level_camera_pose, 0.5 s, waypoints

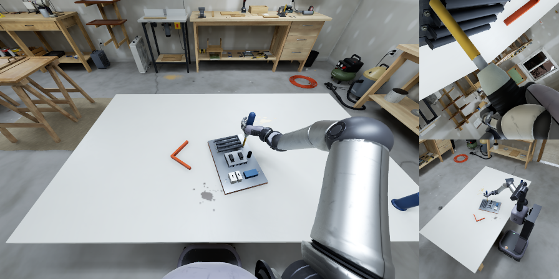R 190 489 531, 0 9 100, -99 17 -2, 0, tips 14 55 98, 17 60 105, 4 32 102, -11 49 102. Base. Head 0 50. Camera 1408, 0 76 65, 100 0 0
R548622383500509600401517498000t500500500i500500500m500500500r500500500 B500500500 E500500

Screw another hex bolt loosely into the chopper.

R548612383500509600401516498000t503514491i500493499m501495497r500501500
